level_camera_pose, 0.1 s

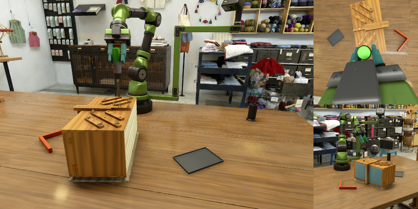R -152 76 739, 0 82 -57, -100 1 1, 35. Camera 400, 0 33 95, 100 -1 0
R462519435500582443400501501035

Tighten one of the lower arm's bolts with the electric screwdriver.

R462520435500582443400501501025
